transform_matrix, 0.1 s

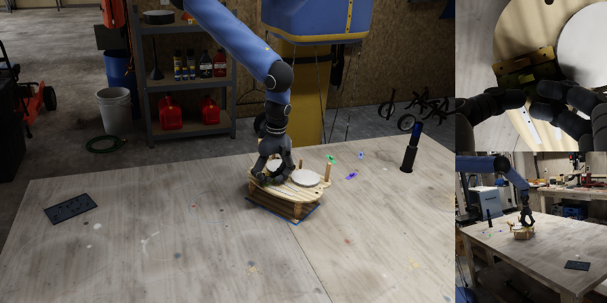R 731 -468 100, 0 0 -100, -24 97 0, 7, tips 0 -17 159, 15 16 160, -15 8 159. Base. Camera 1686 -843 793, -84 20 -50, 23 97 0
matrix: -0.970 -0.242 -0.001 0.731 -0.242 0.970 0.003 -0.468 0.000 0.003 -1.000 0.100; gripper: 0.007; thumb: 0.000 -0.017 0.159; index: 0.015 0.016 0.160; middle: -0.015 0.008 0.159
base: 0.000 0.000 0.000

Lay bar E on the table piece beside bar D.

matrix: -0.969 -0.248 -0.001 0.731 -0.248 0.969 0.003 -0.468 0.000 0.004 -1.000 0.100; gripper: 0.000; thumb: 0.000 -0.015 0.158; index: 0.015 0.012 0.159
